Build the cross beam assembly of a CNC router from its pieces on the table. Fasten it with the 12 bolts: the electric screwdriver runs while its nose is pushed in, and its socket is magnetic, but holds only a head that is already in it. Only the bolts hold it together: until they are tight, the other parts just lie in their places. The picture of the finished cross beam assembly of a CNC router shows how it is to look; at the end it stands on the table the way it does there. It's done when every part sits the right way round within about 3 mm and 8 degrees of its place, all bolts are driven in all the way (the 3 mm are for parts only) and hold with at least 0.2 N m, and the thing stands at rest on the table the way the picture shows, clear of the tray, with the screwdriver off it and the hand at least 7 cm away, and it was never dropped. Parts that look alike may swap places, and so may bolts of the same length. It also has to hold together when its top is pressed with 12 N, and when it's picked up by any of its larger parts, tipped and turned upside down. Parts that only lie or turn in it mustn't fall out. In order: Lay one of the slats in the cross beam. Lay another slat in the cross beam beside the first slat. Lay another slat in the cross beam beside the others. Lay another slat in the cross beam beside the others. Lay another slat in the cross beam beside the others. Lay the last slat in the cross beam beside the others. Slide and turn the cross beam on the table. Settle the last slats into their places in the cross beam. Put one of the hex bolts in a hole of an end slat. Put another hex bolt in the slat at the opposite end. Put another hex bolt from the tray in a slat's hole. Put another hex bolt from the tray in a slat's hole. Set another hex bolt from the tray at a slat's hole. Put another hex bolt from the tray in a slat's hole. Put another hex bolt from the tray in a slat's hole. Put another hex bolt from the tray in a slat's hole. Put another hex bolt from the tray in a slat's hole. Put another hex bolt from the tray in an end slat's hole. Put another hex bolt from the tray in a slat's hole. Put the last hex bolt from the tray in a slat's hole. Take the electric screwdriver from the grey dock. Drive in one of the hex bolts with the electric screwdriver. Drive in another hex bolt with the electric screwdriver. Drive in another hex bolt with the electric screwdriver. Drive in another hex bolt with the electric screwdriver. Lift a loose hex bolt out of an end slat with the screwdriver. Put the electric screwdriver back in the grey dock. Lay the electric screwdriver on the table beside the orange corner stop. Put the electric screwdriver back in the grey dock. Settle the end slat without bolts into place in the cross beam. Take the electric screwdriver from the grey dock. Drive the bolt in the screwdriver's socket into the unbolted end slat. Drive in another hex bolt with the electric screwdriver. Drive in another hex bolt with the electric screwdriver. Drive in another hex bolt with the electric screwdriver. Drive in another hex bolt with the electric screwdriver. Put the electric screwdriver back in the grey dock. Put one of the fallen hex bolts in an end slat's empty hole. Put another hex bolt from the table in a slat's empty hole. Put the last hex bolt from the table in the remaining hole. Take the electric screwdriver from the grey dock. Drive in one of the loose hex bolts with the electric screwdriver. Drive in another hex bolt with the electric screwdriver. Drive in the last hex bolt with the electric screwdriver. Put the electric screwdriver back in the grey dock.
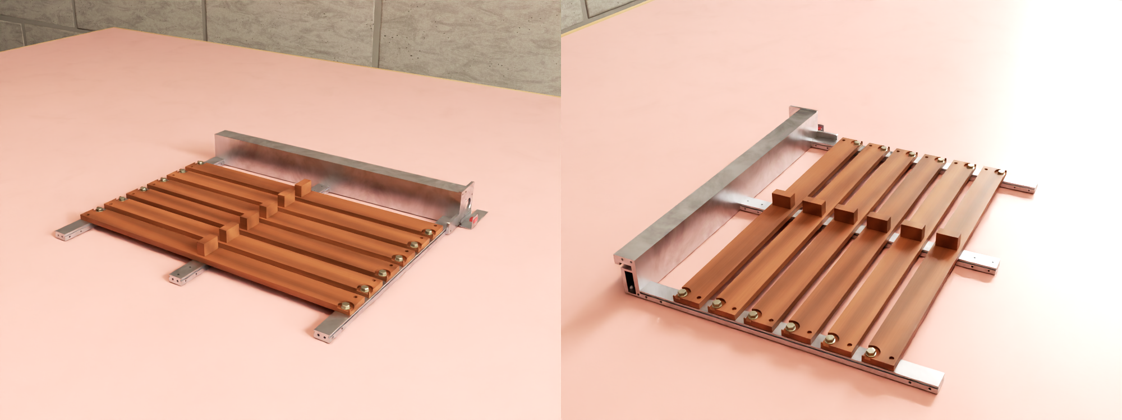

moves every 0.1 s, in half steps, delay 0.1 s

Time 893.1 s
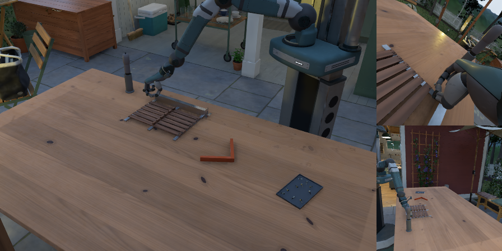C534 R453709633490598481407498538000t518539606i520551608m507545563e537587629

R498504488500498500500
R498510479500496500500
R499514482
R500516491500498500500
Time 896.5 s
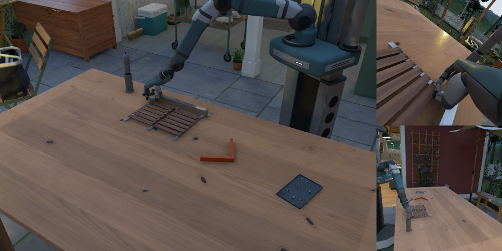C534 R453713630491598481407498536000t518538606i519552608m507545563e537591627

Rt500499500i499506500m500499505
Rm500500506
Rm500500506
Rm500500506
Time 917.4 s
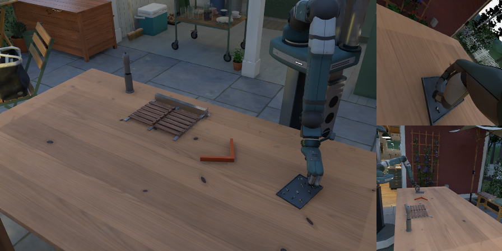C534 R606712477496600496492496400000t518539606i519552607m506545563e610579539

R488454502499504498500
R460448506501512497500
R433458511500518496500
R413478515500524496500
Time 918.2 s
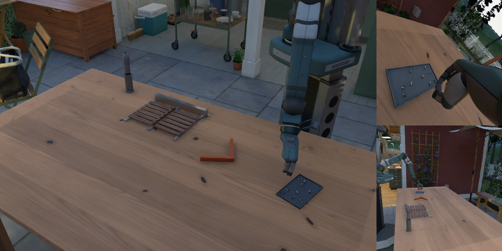C534 R583701481500600496469496405000t518539606i519552607m506545563e598569546

R397502542497530495500
R399498545497528495500
R403498548497528495500
R407502550497530495500
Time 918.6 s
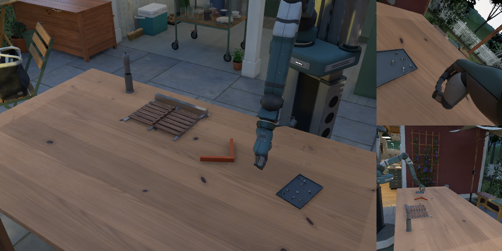C534 R561701490504600493449496414000t518539606i519552607m506545563e586569551

R409504554495530496500
R412502561495530496500
R415500566495530496500
R415498566495530496500
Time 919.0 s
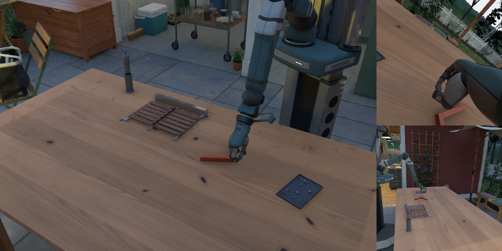C534 R543702501506599489431496428000t518539605i519552607m506545563e576569557

R418500567495530496500
R421500572495530496500
R423500576496528497500
R426498578496528497500
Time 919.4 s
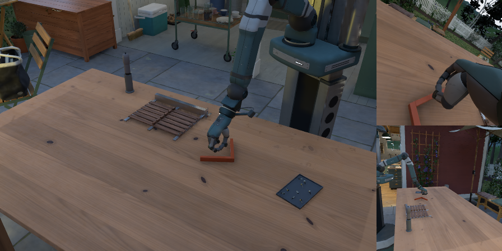C534 R525701515507598484416497446000t518539605i519552607m506545563e566569565

R431500583496528497500
R436500587496528497500
R438500588496528497500
R441498589496528497500
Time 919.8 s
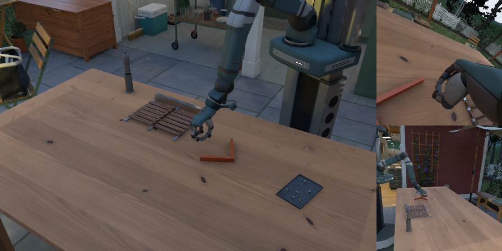C534 R511701532505598479406497465000t518539605i519552607m506545563e558569574

R444500589497526499500
R447500592498524501500
R454502593500522500500
R459500588500520500500
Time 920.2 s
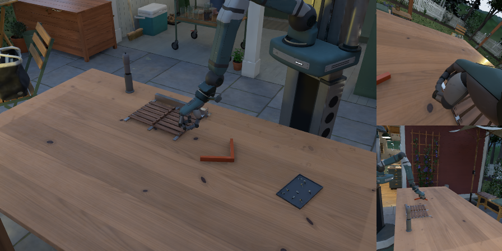C534 R499701551502597476401498484000t518539605i519552607m506545563e552569585

R467506577500516500500t500504499
R478518560501512502500
R486530542501508502500i501494497
R494532522
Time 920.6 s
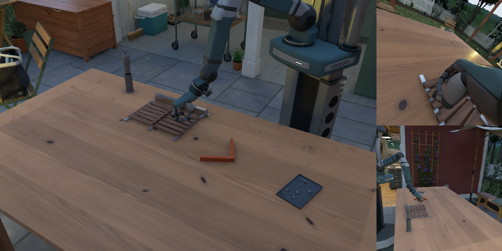C534 R492703566499597475400498496000t518539606i519552608m506545563e548570593

R498526508i501494496
Rt500504498
hold
hold
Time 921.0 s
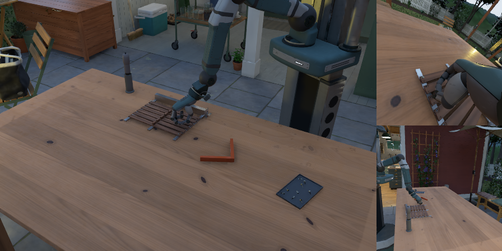C534 R491708569498597476400498498000t518539606i519551608m506545563e545575594

hold
R500500500
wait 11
R502504487499498498500
R504512473499494498500
R504516473
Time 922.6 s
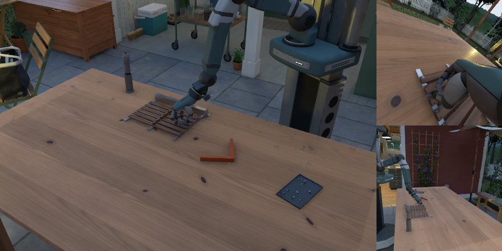C534 R491709568499597476400498498000t518539606i519551608m506545563e545575594

R502520483500496500500
R502516492
R500508496
R499504498
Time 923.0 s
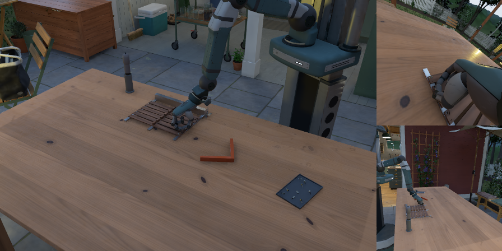C534 R492712564500597476400498495000t518539606i519551608m506545563e545578591

R500504500
hold
hold
R500500500
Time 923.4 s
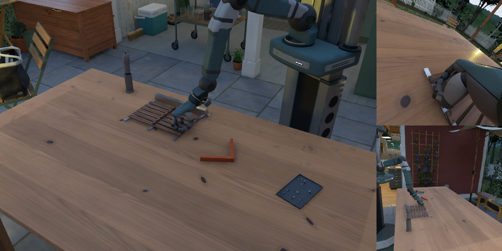C534 R491713564499597476400498495000t518539606i519551608m506545563e544579591

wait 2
Rt500503498i501495496
Rt500501499i501498498
Rt500499500i500501500
Rt500497500i500503500
Rt500495500i499505500
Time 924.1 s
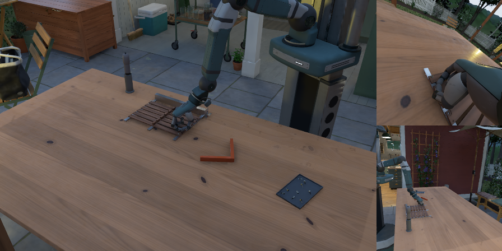C534 R491713564499597476400498495000t518538606i519552608m506545563e544579591

Rt500497500i499506500m500499503
Rm500500506
Rm500500506
Rm500500503
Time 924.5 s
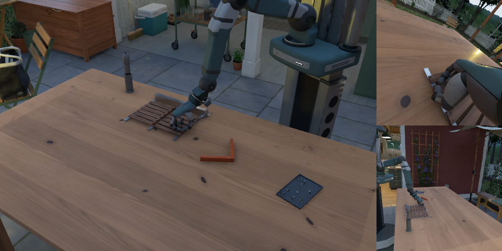C534 R491713564499597476400498495001t518535606i518558608m506544567e544579591

Rm500500502
Rm500500502
Rm500500502
Rm500500502
R500496500m500500502
R500494500m500500502
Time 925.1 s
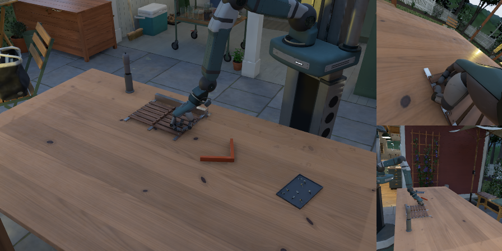C534 R491713564499597476400498495001t518535606i518559608m506544571e544579591

R501492502m500500502
R501490506t500503500i500497500m500500502
R500492513500502500500t500504500i501495500
R500496521500504500500
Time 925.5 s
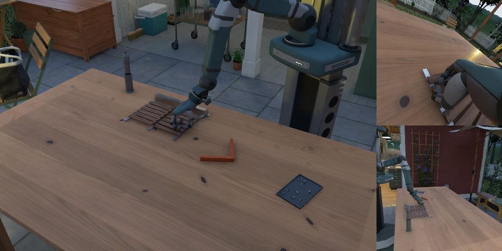C534 R492711565499597476400498495000t518536606i518557608m507544574e545578591

R498502522500504500500t500503501i501495500
R499506519500504500500
R499508512t500503500
R500508504t500502500
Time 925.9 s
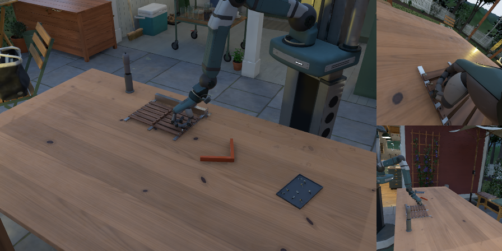C534 R491712569499597476400498498000t518539607i519552608m507544574e544577593

R501508497t500502498i500497498m500500499
R501506493m500500497
R501502493
R501502493500498500500m500500497
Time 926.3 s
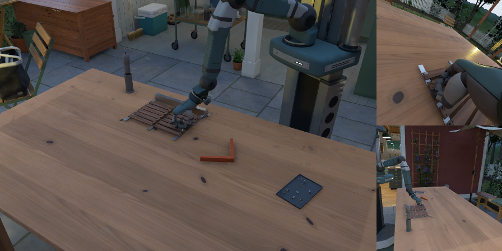C534 R491713568499597476400498498000t517540606i519551608m507544572e544579593

R501500493
R499498494
R499496494m500500499
R498496492500498500500i500499500
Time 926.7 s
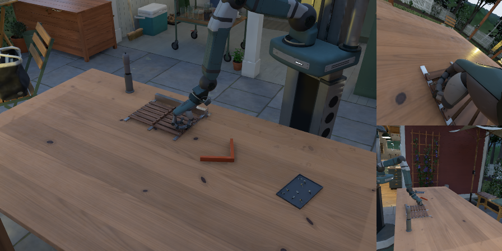C534 R491713567499597476400498497000t517540606i519550607m507544570e544579592

R500496491
R501498493
R503494496
R500488500
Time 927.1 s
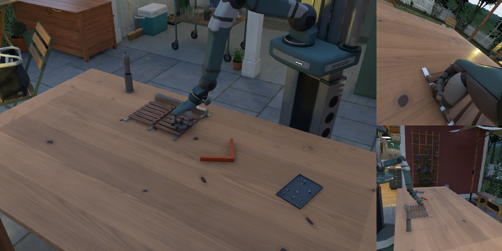C534 R491712565499597475400498496000t517540606i519550607m507544569e544579592

R498482513500502500500
R495480525500504500500
R496486522500504500500
hold
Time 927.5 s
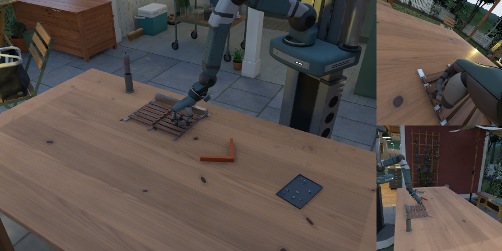C534 R491709569499597476400498498000t517540606i519550607m507544569e545575594

hold
hold
hold
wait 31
R500494500
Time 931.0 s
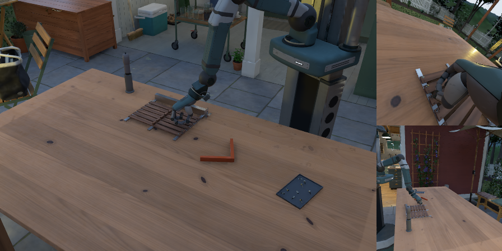C534 R491709569499597476400498498000t517540606i519550607m507544569e545575594

R500478500t501499500i500502500m500500501
R504460495500498500500t500495501i499508501m500500503
R515450474500494500500t500493502i499510501m500500505
R526450447500488500500t500494500i499508500
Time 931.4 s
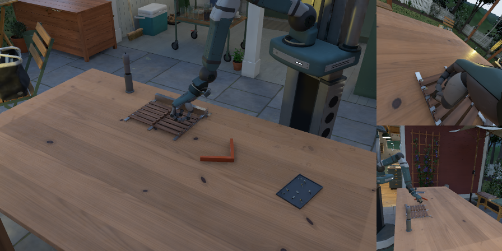C534 R492701567499597476400498496000t518536607i519557608m507544572e548568594

R538470427502482499500
R546490416502478499500
R551498413502478499500
R555498412500478500500
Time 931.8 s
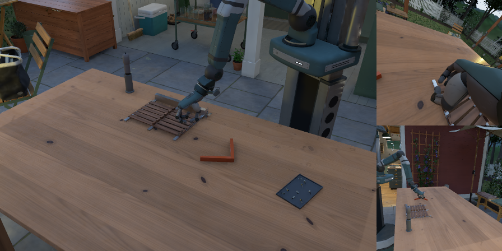C534 R500697552502597477401498483004t518533606i518561607m507544574e553564588

R562500412500476500500
R565502415502476499500
R567500418502476499500
R567498423501476502500
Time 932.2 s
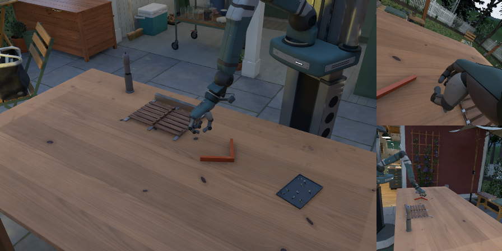C534 R513697534506598479406499466004t518533606i518561607m507544574e559564577

R572500427501476502500
R577502431500476500500
R581502436500478500500
R585500438502476499500
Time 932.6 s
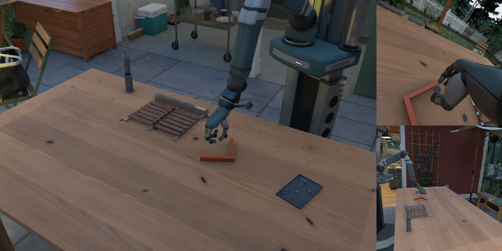C534 R529697520508598481414498450004t518533606i518561607m507544574e567564568

R586500440503476501500
R587502442501476502500
R590500447500476500500
R592496451500476500500
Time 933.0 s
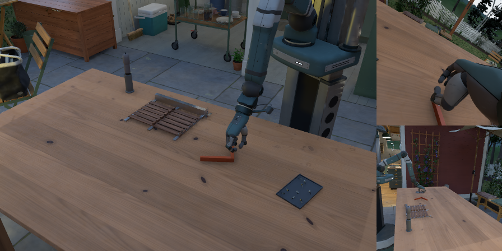C534 R547698507511598485424498435004t518533606i518561607m507544574e576563561

R593498454500476500500
R597500457500476500500
R599502460500476500500
R599502465500478500500
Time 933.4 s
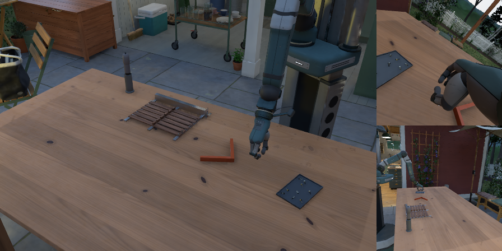C534 R567697498512598487437498422004t518533606i518561607m507544574e586563555

R600502471500478500500
R599502476500478500500
R592508480500480500500
R579520482499484498500
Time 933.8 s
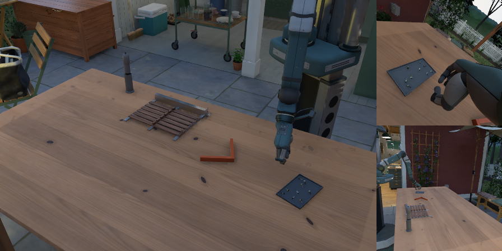C534 R587698493514599490451498413004t518533606i518561607m507544574e597563550

R553536489499490498500
R529544496502494499500
R513540500
R504530500
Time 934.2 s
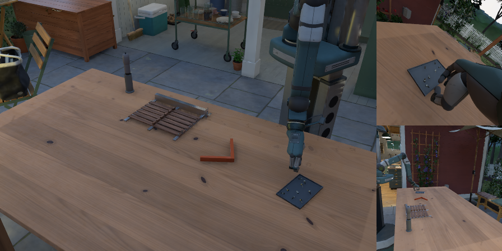C534 R597706491515599492457499410004t518533606i518561607m507544574e603569545

hold
R500504500
R500500500
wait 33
R505508493498498501500
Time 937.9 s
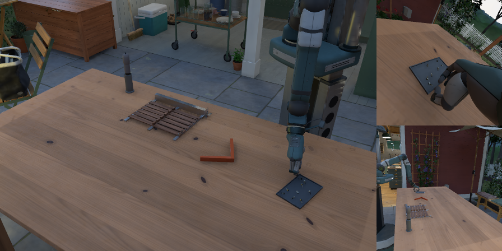C534 R597709491515598491457499410004t518533606i518561607m507544574e603572543

R508518485496498502500
R508524482496498502500
R509528486498498501500
R505524493498498501500
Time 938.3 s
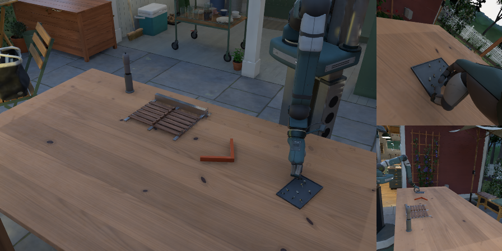C534 R599712488515598490459497409004t518533606i518561607m507544574e604576541

R501518497
R500510500
Rt500500501
hold
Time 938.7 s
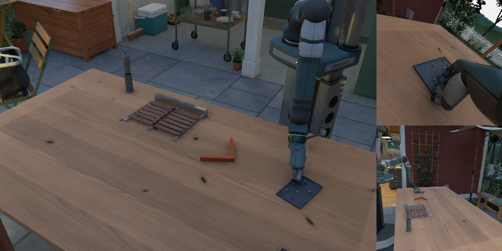C534 R599716487514598489460496409004t518533605i518561607m507544574e604580540

Rt500504501i501496500
hold
Ri500496501
R498504501t500502501i500496501
Ri500495500
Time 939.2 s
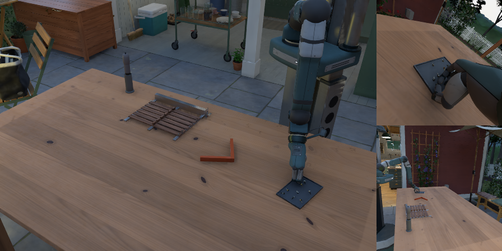C534 R599716487514598489460496409000t518537606i519557608m507544574e604580540

Rt500502500i501495499
Rt499503500
Rt499503500i500498500
Rt500500499i500499499
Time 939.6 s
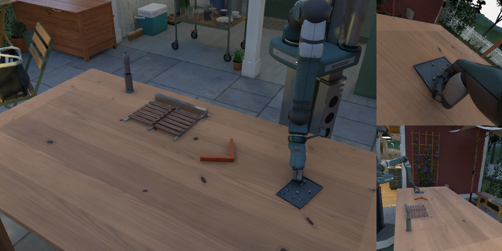C534 R599716487514598489460496409000t518539606i519552608m507544574e604580540

Rt500502498i500496497m500500498
Rt501504497i501494496m500500497
Rm500500497
Rm500500497
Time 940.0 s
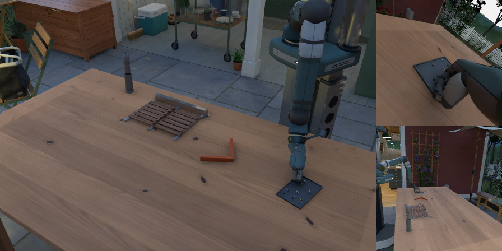C534 R599716487514598489460496409000t518539606i519552608m507544573e604580540

Rm500500497
Rm500500497
Rm500500497
Rm500500497
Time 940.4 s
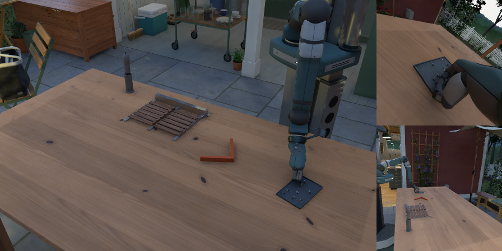C534 R599716487514598489460496409000t518539606i519552608m507544569e604580540

Rm500500497
Rm500500497
Rm500500497
Rm500501498
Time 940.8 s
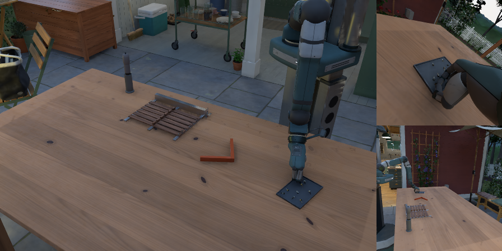C534 R599716487514598489460496409000t518539606i519552608m507544565e604580540

hold
hold
R498498501m500500499
R498494501
R500488500
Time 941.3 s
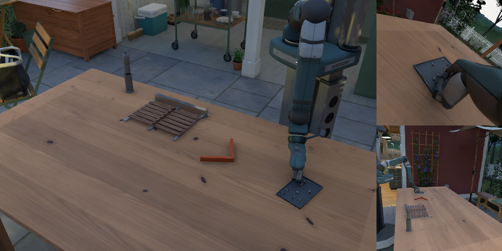C534 R599716487514598489460496409000t518539606i519552608m507545563e604580540

R500486500
R500486500
R498488501
hold
